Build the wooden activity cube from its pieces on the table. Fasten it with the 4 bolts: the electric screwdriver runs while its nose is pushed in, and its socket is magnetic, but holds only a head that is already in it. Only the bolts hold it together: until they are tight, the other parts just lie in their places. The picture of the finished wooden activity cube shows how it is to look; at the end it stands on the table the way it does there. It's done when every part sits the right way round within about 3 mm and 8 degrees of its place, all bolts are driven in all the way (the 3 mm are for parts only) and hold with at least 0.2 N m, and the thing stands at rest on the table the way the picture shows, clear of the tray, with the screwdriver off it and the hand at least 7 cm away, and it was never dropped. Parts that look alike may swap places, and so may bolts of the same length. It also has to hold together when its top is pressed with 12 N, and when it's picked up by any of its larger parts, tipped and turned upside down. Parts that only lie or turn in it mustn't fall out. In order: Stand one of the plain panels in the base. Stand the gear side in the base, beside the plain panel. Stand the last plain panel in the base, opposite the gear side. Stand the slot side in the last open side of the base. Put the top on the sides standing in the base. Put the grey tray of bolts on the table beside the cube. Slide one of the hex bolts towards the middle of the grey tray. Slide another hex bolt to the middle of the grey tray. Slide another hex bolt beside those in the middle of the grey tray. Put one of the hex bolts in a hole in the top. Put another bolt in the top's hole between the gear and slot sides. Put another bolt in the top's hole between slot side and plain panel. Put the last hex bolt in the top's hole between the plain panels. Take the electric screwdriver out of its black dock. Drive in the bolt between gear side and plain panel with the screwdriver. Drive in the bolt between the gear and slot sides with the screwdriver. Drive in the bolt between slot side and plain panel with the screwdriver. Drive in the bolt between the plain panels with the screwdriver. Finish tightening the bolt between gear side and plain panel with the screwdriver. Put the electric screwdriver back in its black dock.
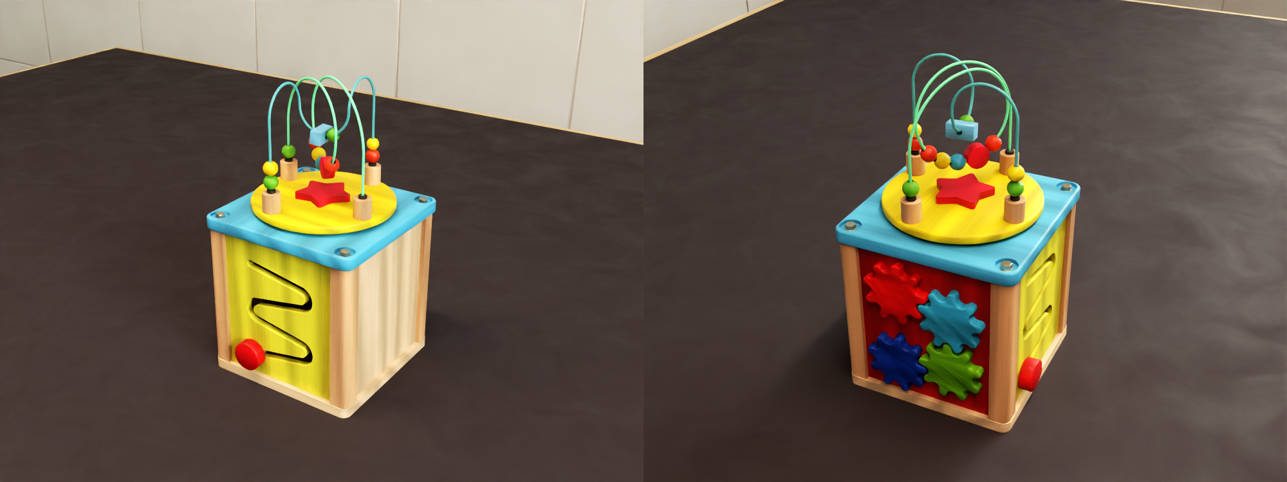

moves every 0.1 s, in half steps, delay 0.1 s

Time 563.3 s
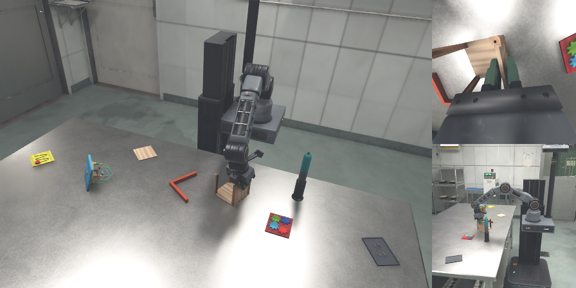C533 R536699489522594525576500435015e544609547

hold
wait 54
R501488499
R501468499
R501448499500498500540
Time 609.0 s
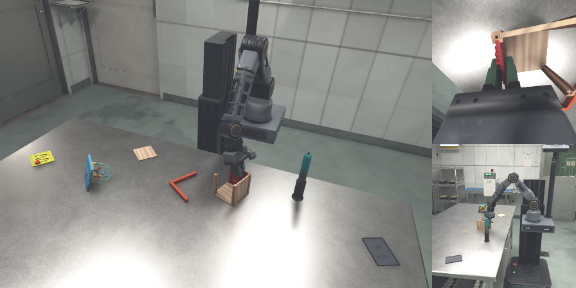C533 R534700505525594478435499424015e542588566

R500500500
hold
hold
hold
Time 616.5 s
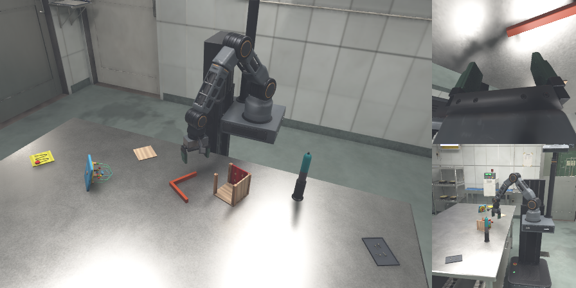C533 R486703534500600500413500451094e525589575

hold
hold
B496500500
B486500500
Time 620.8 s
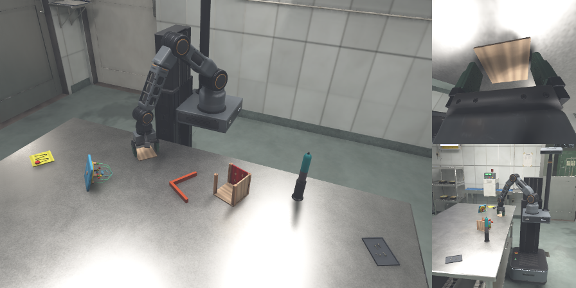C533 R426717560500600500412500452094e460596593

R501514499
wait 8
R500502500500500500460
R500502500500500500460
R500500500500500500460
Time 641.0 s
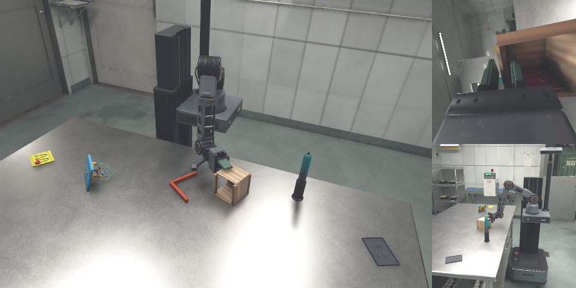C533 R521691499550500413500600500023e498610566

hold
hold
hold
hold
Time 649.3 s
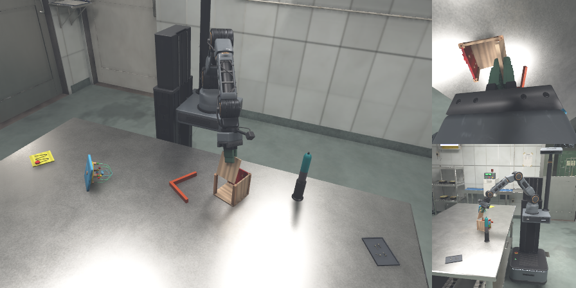C533 R522673490508589456439469427004e509587585

R499510499
R500510500
R501506501
hold
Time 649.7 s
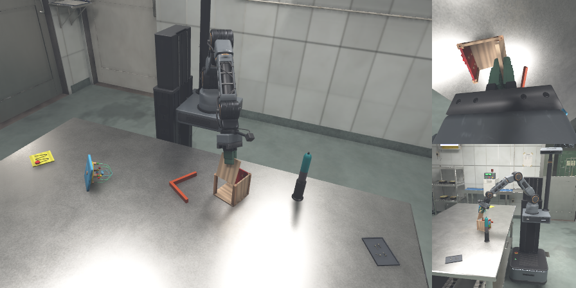C533 R522675490507589455439469427004e509587584

R500504500
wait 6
R501504499
hold
R503504497
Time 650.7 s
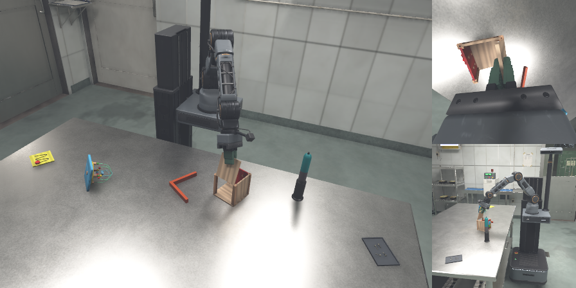C533 R522675490507589456439469427004e509587584

R504504499
R504504501
R506504503500500497500
R504502501506500494500
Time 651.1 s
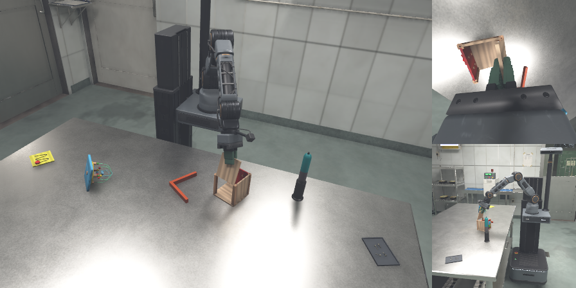C533 R522675490507589456439469427004e509587584

R499502496512500489500
R492502489519500482500
R489500486522500479500
R489502486520500481500
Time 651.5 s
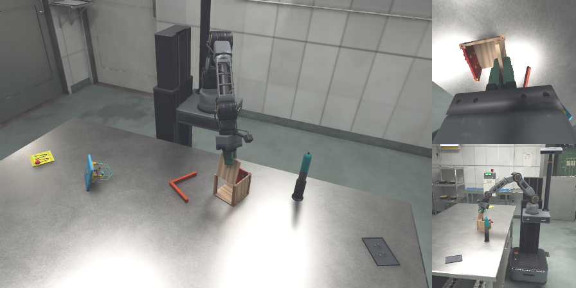C533 R521675488515592465437482425004e507591580

R493504490516500485500
R496504496
hold
R500500500500500500500
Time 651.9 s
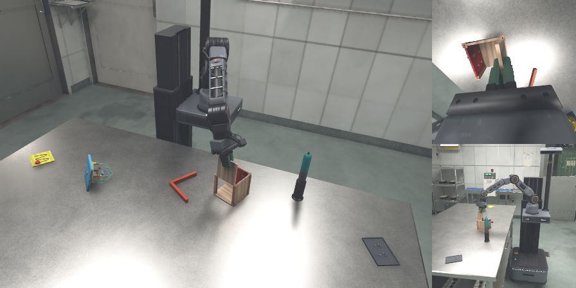C533 R520676487523594474436494424004e505594577

hold
hold
hold
R499504499503500497500
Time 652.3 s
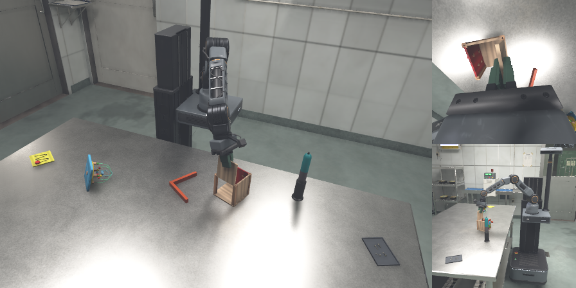C533 R520676487523594474436494423004e505594577

R497512497506500494500
R497526497506500494500
R497540500504500496500
R497552500
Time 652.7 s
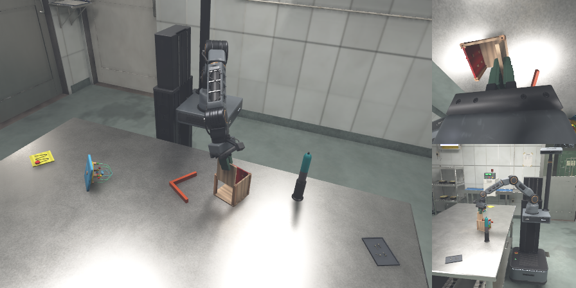C533 R519681486526594477436499423004e504597574

R500558500
R500560500
R501558501
R501548501
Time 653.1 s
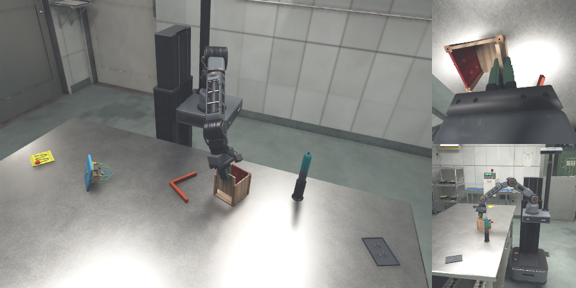C533 R519693486526594477436500423004e504603570

R501534501
R500524500
R500518500
R500512500
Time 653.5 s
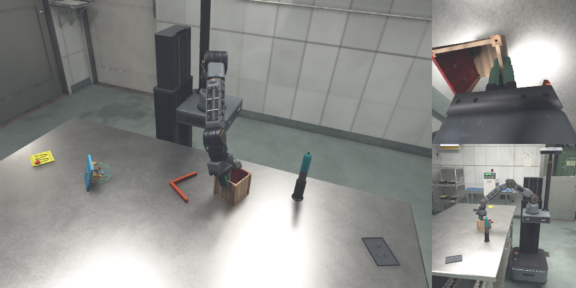C533 R519699486526594478436500423004e504605568

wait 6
R501508501500500500514
R501508501500500500511
hold
hold
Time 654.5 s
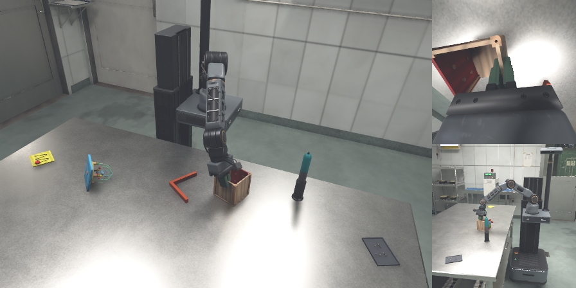C533 R519699486526594478436500423006e505606568

hold
hold
hold
hold
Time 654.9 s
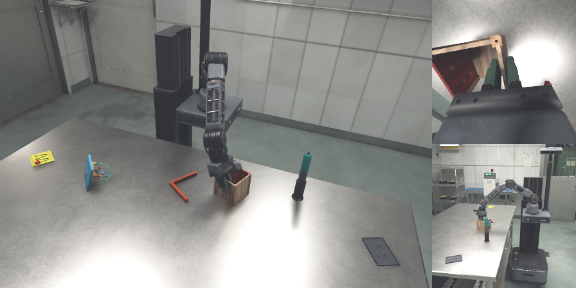C533 R519700486526594478436500423015e505606568

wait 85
R500488500
R500466500
R499444499500500500540
R499434499500500500540
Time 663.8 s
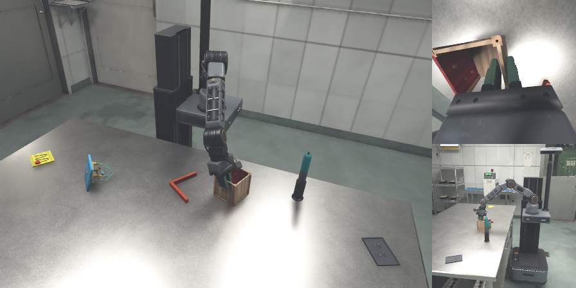C533 R519695486526594478436500423015e504603570

R487430498501502501540
R465428498506506506540
R439436497510508507540
R415456498511510509540
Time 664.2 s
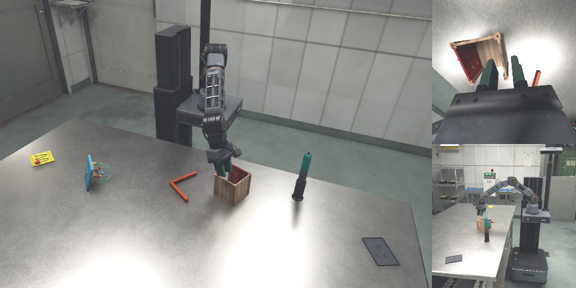C533 R512679486522595480433500426041e502598573

R402476497510512510540
R398490495510512510540
R400498494511510509539
R398506495510508507500
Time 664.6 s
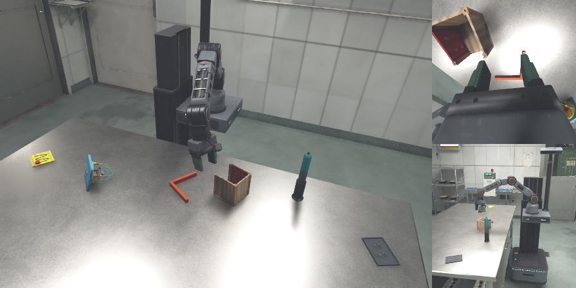C533 R494675485515598485428501431067e494601572

R398512495508510509500
R397518497508510509500
R400520494510510510500
R407524492510510510500
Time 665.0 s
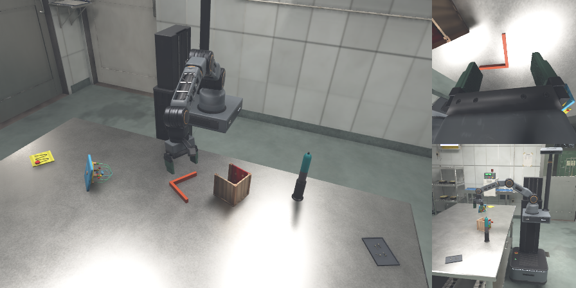C533 R469679484508599492423501437094e486609568

R425520494510510510500
R445514497508508509500
R466508499506506506500
R486504500
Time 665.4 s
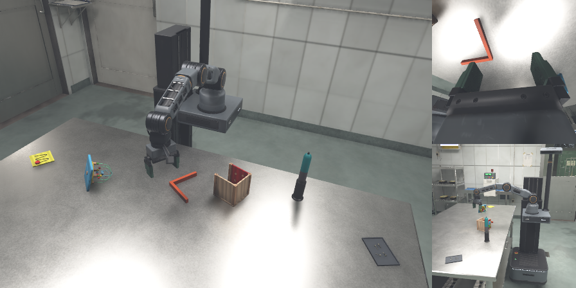C533 R457682483502600497419500441094e481619564

hold
hold
hold
hold
B496500500
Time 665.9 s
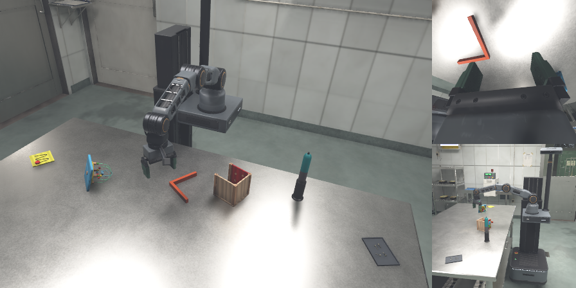C533 R456682483502600498419500442094e481620564

B488500500
B478500500
B470500499
B462500499
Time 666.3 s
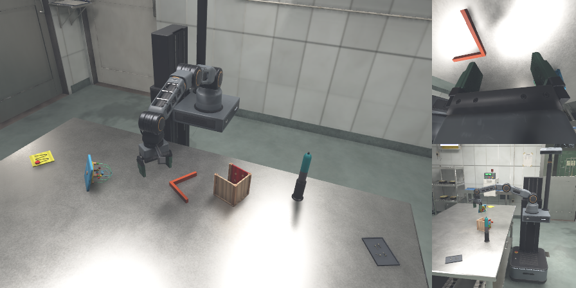C533 R447682487502600497419500442094e473620567

R497500500 B454500499
B447500499
B442500499
B437500500
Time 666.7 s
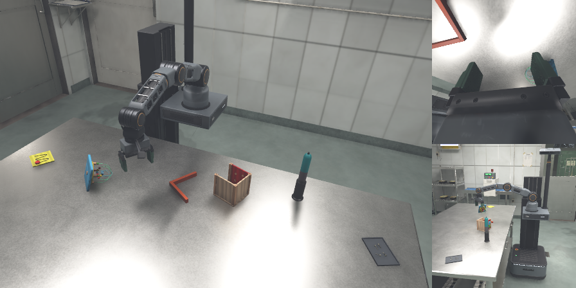C533 R428682493502600497419500442094e453620574

R501498501 B433500500
B429500499
R500500500 B428500499
B428500499
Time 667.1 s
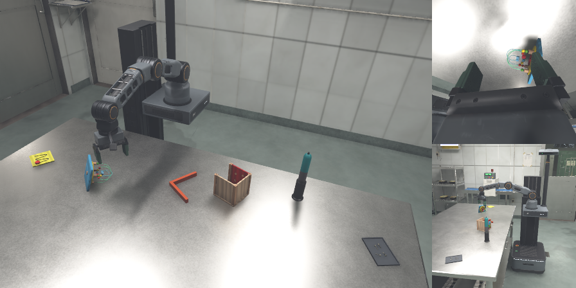C533 R400682504502600497419500442094e425620585

B429500499
B430500499
B433500500
B437500500
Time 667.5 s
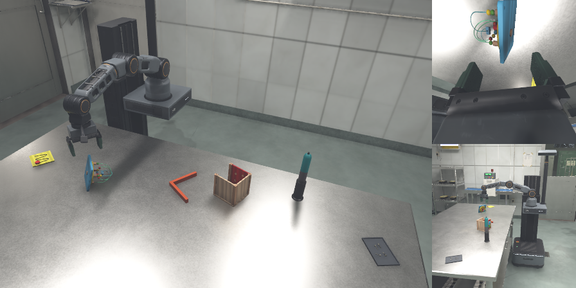C533 R369682515502600497418500442094e397620595

B443500500
B449500499
B456500500
B463500500
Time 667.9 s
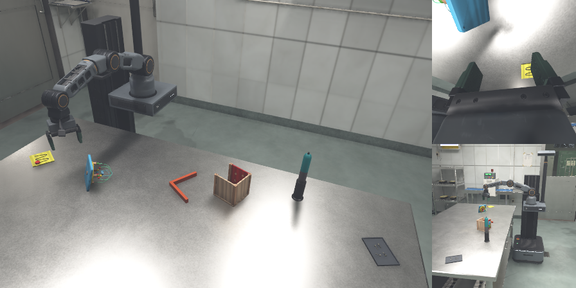C533 R351682522502600497418500442094e376620603

B472500500
B481500500
B490500500
hold
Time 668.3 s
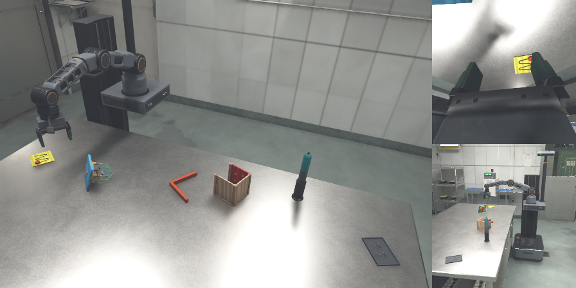C533 R343682525502600497418500442094e368620606

B499500500
B498500500
B497500500
B497500500
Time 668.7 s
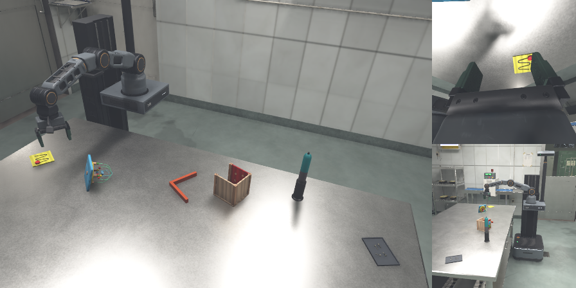C533 R342682525502600497418500442094e367620606

B496500500
B494500500
B493500500
B493500500
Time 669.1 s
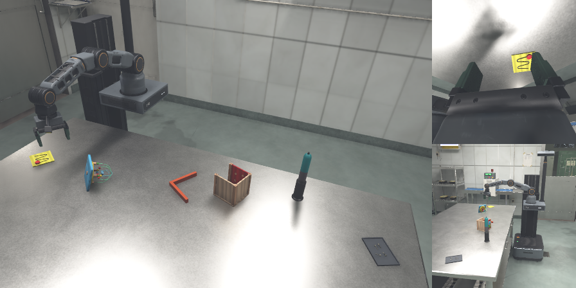C533 R340682526502600497418500442094e365620607

B492500500
B491500500
B491500500
B491500500
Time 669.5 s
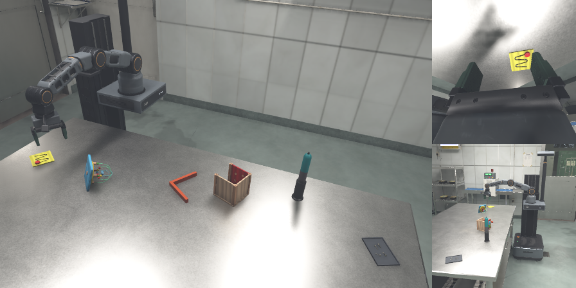C533 R337682527502600497418500442094e362620608

B490500500
B489500500
B489500500
B489500500
